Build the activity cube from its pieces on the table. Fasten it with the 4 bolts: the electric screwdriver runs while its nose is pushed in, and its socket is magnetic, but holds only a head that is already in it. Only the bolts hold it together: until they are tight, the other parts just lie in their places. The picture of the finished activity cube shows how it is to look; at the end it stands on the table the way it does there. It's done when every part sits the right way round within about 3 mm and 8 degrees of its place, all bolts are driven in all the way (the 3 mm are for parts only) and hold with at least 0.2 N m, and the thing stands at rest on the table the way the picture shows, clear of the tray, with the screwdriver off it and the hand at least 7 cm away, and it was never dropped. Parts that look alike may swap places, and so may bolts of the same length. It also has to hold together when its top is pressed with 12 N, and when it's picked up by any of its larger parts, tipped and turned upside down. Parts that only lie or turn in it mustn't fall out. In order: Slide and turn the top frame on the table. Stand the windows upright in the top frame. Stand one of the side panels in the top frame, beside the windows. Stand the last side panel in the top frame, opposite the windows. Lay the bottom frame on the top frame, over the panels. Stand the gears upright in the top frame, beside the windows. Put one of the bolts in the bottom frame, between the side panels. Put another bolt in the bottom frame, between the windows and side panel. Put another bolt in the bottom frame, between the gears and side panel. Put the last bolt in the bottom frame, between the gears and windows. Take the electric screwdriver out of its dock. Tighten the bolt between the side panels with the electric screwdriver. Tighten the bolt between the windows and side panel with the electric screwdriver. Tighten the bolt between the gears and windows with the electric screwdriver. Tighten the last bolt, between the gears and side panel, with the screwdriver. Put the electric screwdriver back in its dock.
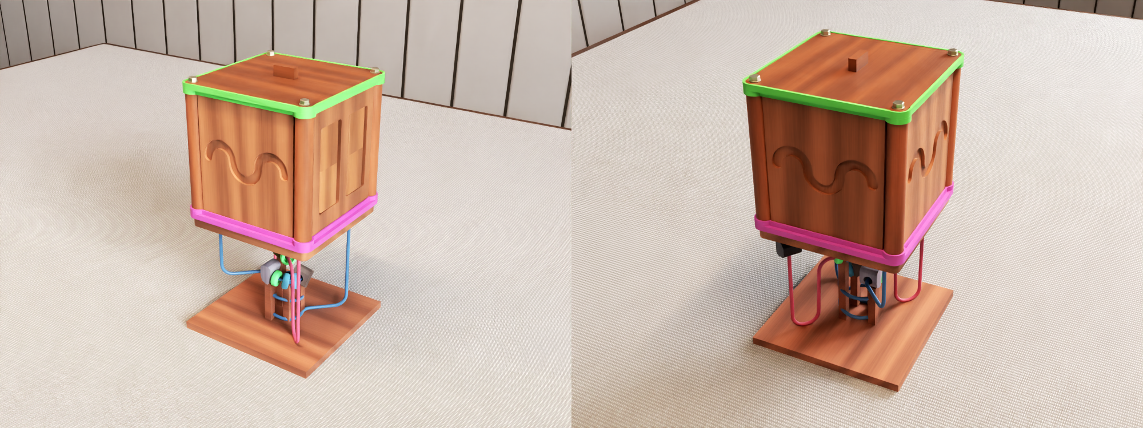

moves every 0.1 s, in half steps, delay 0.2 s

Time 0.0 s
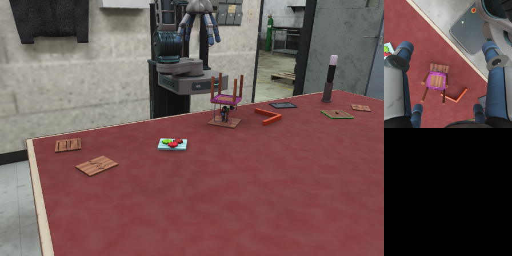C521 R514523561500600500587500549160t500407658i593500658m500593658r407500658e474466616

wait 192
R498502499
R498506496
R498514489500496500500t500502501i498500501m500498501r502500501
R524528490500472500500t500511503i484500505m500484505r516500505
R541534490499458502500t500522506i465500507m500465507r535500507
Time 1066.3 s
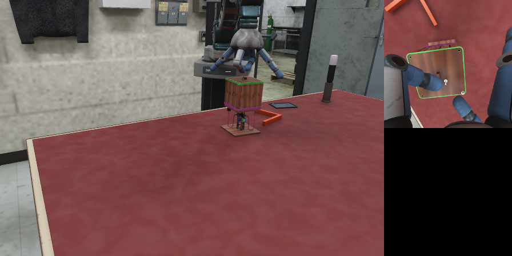C521 R554549512500600500449500414030t500476627i624500638m500525627r376500639e550481584

R500506503500554500500
R499506504500550500500
R500510503500540500500
R500514500500528500500
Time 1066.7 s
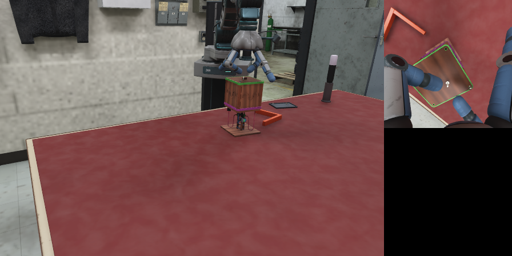C521 R554551513500600500415500447030t500476627i624500638m500525627r376500639e552480585

R500518500500514500500
R499518502
R499516502
R500512500
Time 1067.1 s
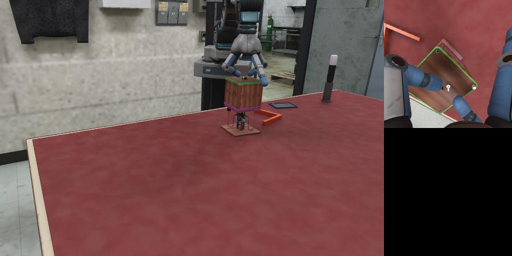C521 R554554513500600500407500463030t500476627i624500638m500525627r376500639e552481585

R500506500500500500500
hold
hold
hold
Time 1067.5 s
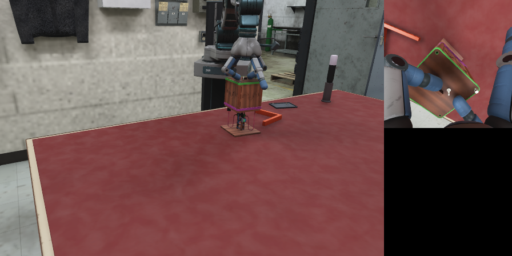C521 R554556513500600500407500463030t500476627i624500638m500525627r376500639e552481584

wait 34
R499502502
R497502500
R486502495
R474500489
R468494487
R470486486
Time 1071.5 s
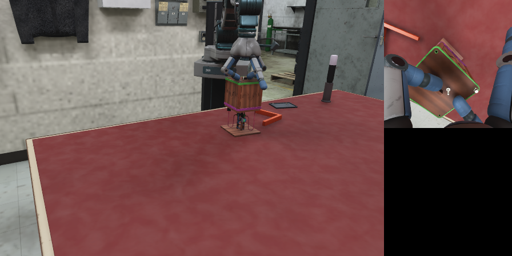C521 R553557513500600500407500463030t500476627i624500638m500525627r376500639e552481584

R483480493
R494476498
R502468501
R504466501
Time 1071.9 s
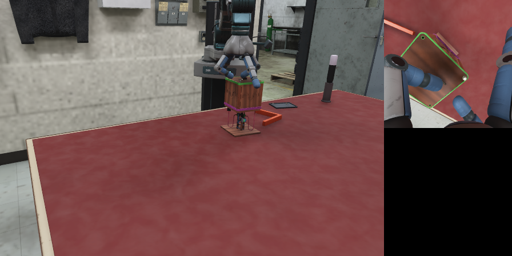C521 R547554510500600500407500463030t500476627i624500638m500525627r376500639e548483582

R503478500
hold
R499500502
hold
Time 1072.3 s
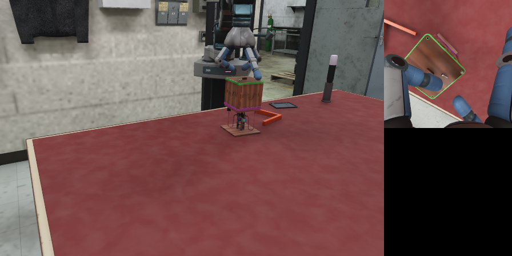C521 R547548510500600500407500463030t500476627i624500638m500525627r376500639e548483583

hold
hold
hold
hold
hold
hold
hold
R500500500
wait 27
R500500500500504500500
R500500500500510500500
R502500501500520500500t500510500m500489500
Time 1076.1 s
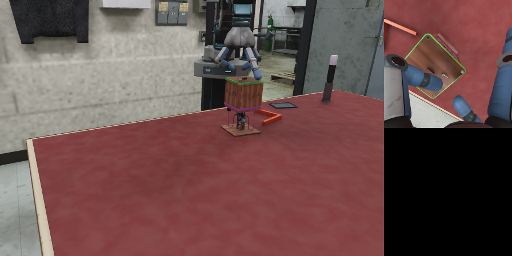C521 R547548511500600500407500463030t500476627i624500638m500525627r376500639e548483583

R503500502500532500500t500502499i499500501m500496498
R503502502500542500500t500506495i495500504m500490492r503500503
R505502503500550500500t500510492i493500506m500486487r506500505
R504502505500552500500t500511492i493500506m500485488r507500506
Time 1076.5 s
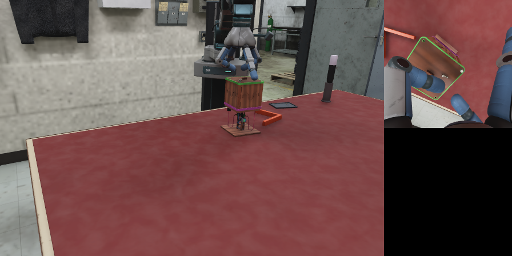C521 R548548511500600500403500477019t500481627i624500638m500519627r376500639e549483583

R505500506500554500500t500507496i493500505m500490494r507500505
R507500505500554500500t500505499i493500505m500494501r507500505
R508502503499552502500t500504501i493500505m500497504r507500505
R507502505499552502500t500497506i510500492m500507509r490500492
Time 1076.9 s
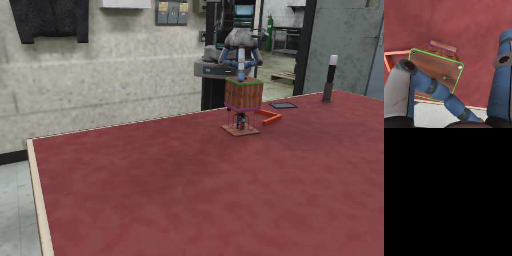C521 R549549512500600500401500515000t500490620i616500645m500505615r383500644e550482584

R505502506500554500500t500496505m500508509
R504502505500554500500i511500491
R504504505500554500500
R507502505500552500500
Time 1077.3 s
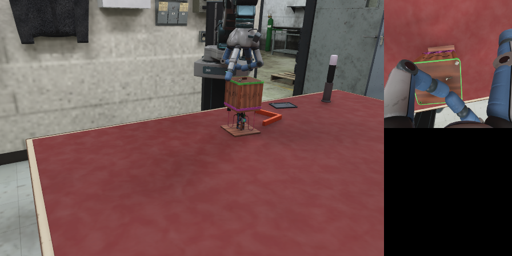C521 R550549513500600500415500553002t500488626i620500642m500509624r380500642e552481585

R503502502500548500500m500501500
R502502501500538500500
R500502503500526500500
R500500503500516500500
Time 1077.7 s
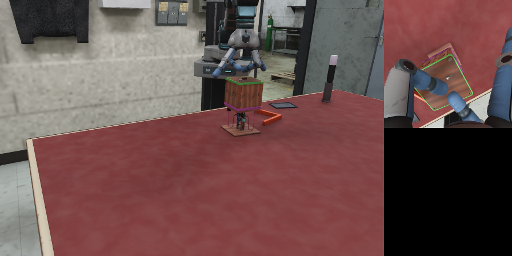C521 R551550513500600500438500579007t500487627i624500638m500513628r376500638e554481586

hold
hold
hold
hold
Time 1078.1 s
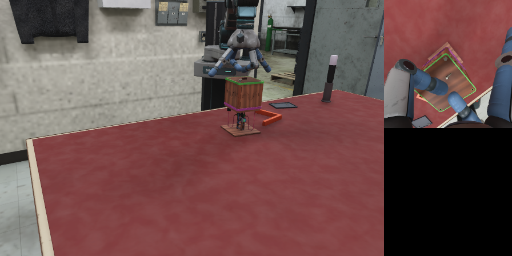C521 R551550514500600500454500589007t500487627i624500638m500513627r376500638e554481586

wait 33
R498502499
R498508496
R496516492
R492524490500502500500
R490528486
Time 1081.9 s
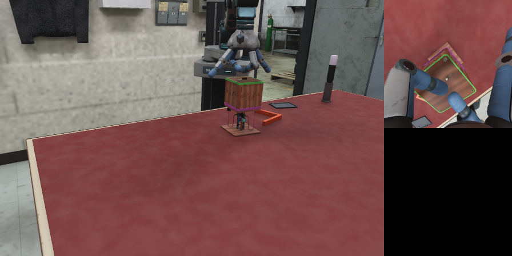C521 R551550513500600500453500588007t500487627i624500638m500513627r376500638e554482585

R492524490
R496516495
R500508500
R500506500
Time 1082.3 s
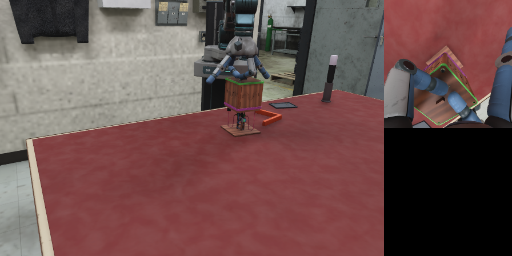C521 R549556511500600500454500589007t500487627i624500638m500513627r376500638e553485583

hold
hold
hold
hold
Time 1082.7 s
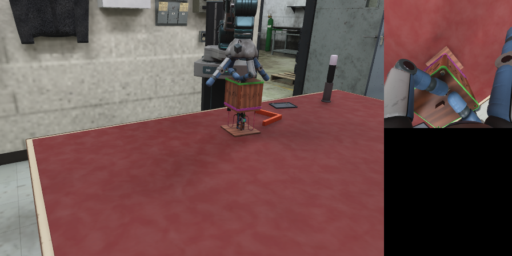C521 R549557511500600500454500589007t500487627i624500638m500513627r376500638e553485583

Rm500500501e490494500
Rt500505501m500495501
hold
Rt500505500m500495500
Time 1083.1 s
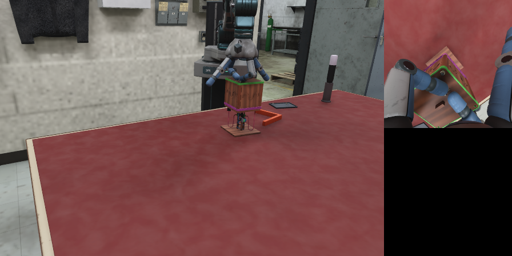C521 R549557511500600500454500589006t500487627i624500638m500513627r376500638e552485583

Rt500500499m500499499
Rt500500499i499500501m500499499r501500501
Ri498500502
Rt500501500r502500501
Rr501500501
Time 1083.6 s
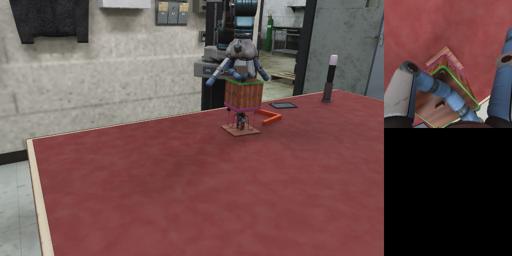C521 R549557511500600500454500589000t500492627i624500638m500508627r376500638e551485583

Rr502500502
Rr502500502
hold
Rt500501500r500500499
Rt500502499i498500502m500497498r501500501
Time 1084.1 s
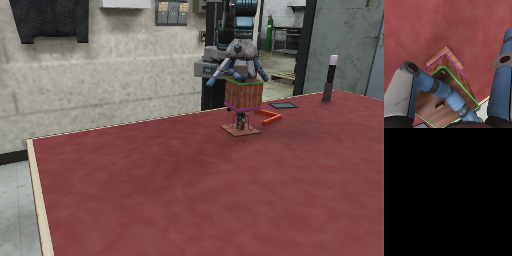C521 R549557511500600500454500589000t500492627i622500640m500508627r379500641e551485583

Ri494500505m500496497r506500505
Ri493500506m500497498r507500505
Rt500502498i493500505r507500505
Ri493500505r507500505
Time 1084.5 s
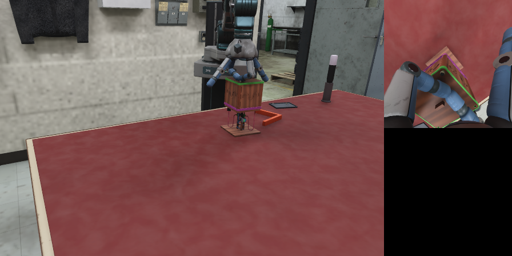C521 R549557511500600500454500589000t500492627i620500642m500507626r381500642e551485583

R500498500t500502499i493500505m500498499r507500505
R500494500i493500505r507500505
R500490500i493500505r507500504
R500484500i495500503
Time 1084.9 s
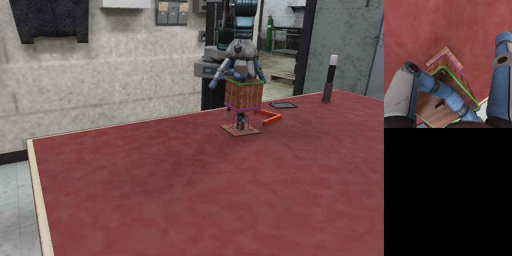C521 R549557511500600500454500589000t500494626i612500648m500506626r390500649e552485583

R500480500i499500501
R500478500i501500499r504500502
R500478500i501500499r505500502
R500482500i502500498
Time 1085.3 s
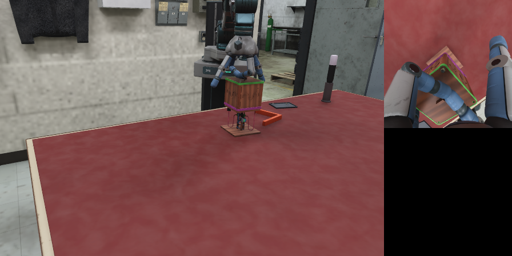C521 R549554511500600500454500589000t500494627i605500653m500506626r397500653e551484583

R500488500i501500499r504500502
R499494502i497500502r502500501
Ri494500503
Ri496500502
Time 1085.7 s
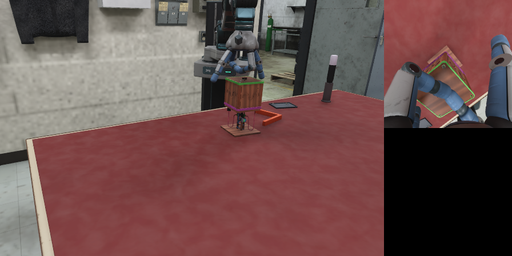C521 R549551511500600500454500589000t500494627i607500651m500506626r402500655e551484583

Ri498500501
Ri497500501e488494499
hold
Ri497500501
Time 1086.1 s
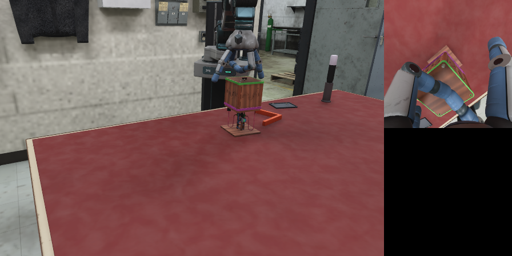C521 R549550511500600500454500589000t500494627i602500654m500506626r403500656e551483583

Ri497500501
hold
hold
hold
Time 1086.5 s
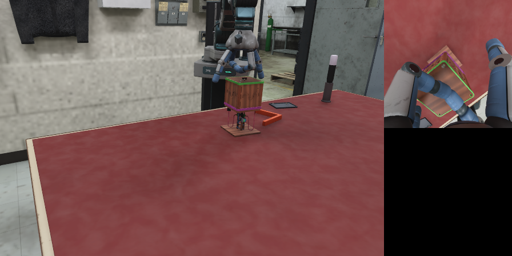C521 R549551511500600500454500589000t500494627i599500655m500506626r403500656e550483583

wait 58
R502500501
R504500505
R506500512
R510498517
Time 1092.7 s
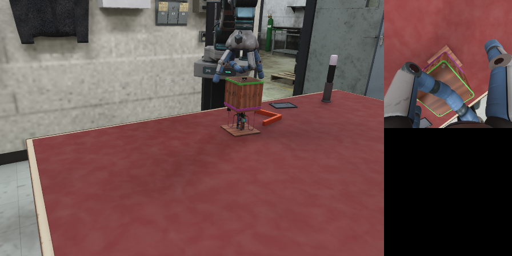C521 R549551511500600500454500589000t500494627i597500656m500506626r403500656e550483583

R511498520
R511498520
R507500515
R505500511
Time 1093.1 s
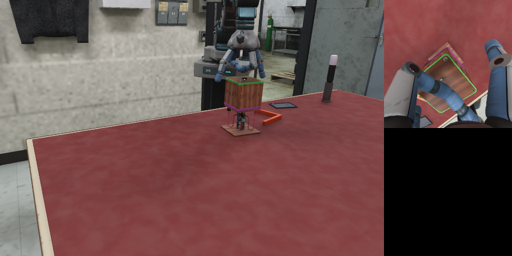C521 R551550514500600500454500589000t500494627i597500656m500506626r403500656e551479586

R502500504
hold
R500500500
hold
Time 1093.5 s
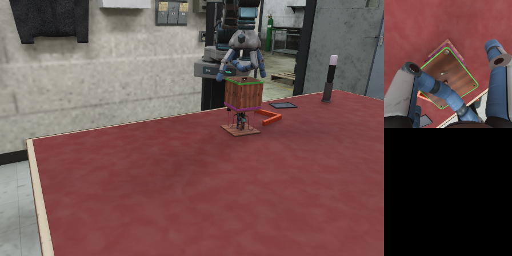C521 R553550516500600500454500589000t500494627i597500656m500506626r403500656e552476588

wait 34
R500500500500498500500t500504497i504500498m500494495r496500498
R500500500500490500500t500507493i506500497m500489490r494500497
R500498500500478500500t500509490i503500499m500486485r497500498
R500498500500464500500t500509491i500500501m500486486r501500500
R500500500500452500500t500507493i500500501m500489488r500500501
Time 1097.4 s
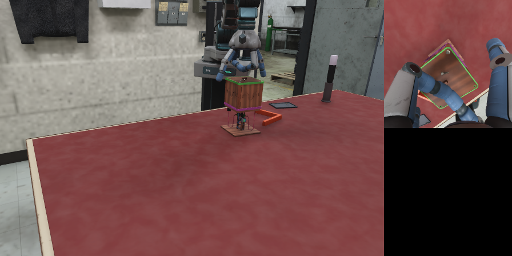C521 R553550516500600500449500586000t500495626i601500654m500505625r399500654e552477588

R500500497500444500500t500499497i509500495m500498495r491500495
R500500497500440500500t500490501i518500488m500511501r483500489
R498500499501438498500t500488501i517500488m500516503r481500486
R500500500501438498500t500489503i513500490r485500488
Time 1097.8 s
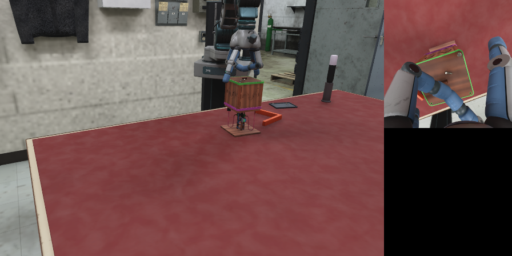C521 R553550516499600500422500562000t500493625i606500652m500505624r395500652e551476588

R500500497500440500500t500493502i509500493r491500493
R500502497500440500500r497500498
R500500497500440500500r498500499
R500500497500440500500
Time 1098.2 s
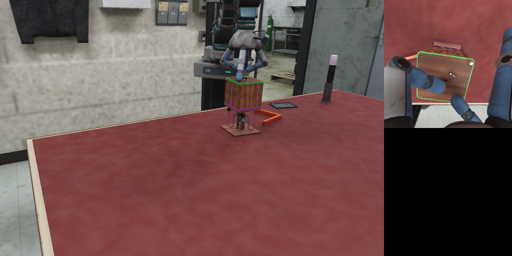C521 R553550516500600500402500520020t500480627i622500640m500520627r377500639e550477587

R501500498500440500500
R501500498500440500500
R500500497500440500500
R500500497500440500500
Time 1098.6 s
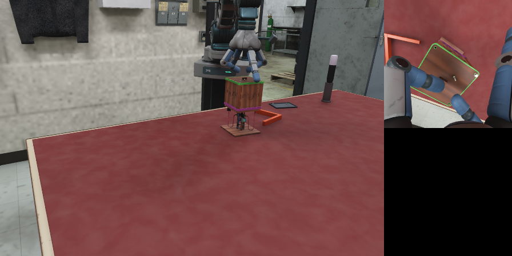C521 R553551515500600500403500475022t500479628i624500638m500520628r376500638e549477587

R500500497500440500500
R500498497500440500500
R500500497501440498500
R500500497501440498500
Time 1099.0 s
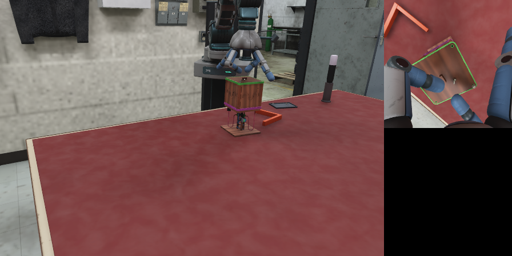C521 R553551515499600500420499440022t500479628i624500638m500520628r376500638e548478586

R498500496500440500500
R500500497500440500500
R500500497500440500500
R500500497500440500500
